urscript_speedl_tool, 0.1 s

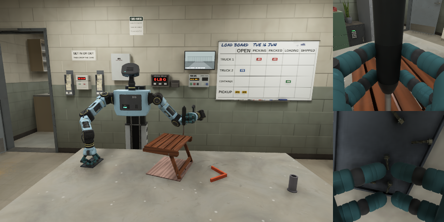R -525 618 1287, 1 100 0, 99 -1 10, 4, tips 19 -10 109, 19 10 109, -19 10 109, -19 -10 109. L 130 311 1386, -67 1 -75, -75 0 67, 21, tips 19 19 130, 19 -18 130, -19 -18 130, -19 19 130. Base. Camera 625, 0 18 98, 100 0 0

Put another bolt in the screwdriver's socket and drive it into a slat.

speedl(in_tool([0.000, 0.000, 0.000, 0.00, 0.00, 0.00]), a=5) # right
rq_move(247) # right
set_thumb([0.000, 0.000, 0.000]) # right
set_index([0.000, 0.000, 0.000]) # right
set_middle([0.000, 0.000, 0.000]) # right
set_ring([0.000, 0.000, 0.000]) # right
speedl(in_tool([0.000, 0.000, 0.000, 0.00, 0.00, 0.00]), a=5) # left
rq_move(239) # left
set_thumb([0.000, 0.000, 0.000]) # left
set_index([0.000, 0.000, 0.000]) # left
set_middle([0.000, 0.000, 0.000]) # left
set_ring([0.000, 0.000, 0.000]) # left
set_base([0.000, 0.000, 0.00])
